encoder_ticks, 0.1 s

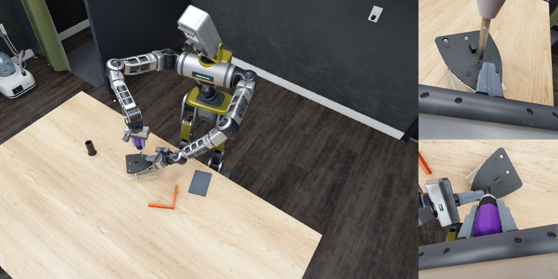R joints 103 38 -108 90 100 -80 40, 491 -184 980, 0 1 -100, 18 -98 -1, 32. L joints 81 2 -127 63 19 26 -116, 472 -156 856, 0 -87 -49, -100 0 0, 0. Torso joints 433. Base. Camera 1326 431 2222, -62 -19 -76, -35 94 5
3219,2477,817,3072,3190,1141,2498,32,2971,2075,606,2767,2262,2341,730,0,433,0,0,2048

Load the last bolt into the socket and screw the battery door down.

3218,2477,817,3072,3189,1141,2498,0,2971,2075,606,2768,2262,2340,730,2,433,0,0,2048
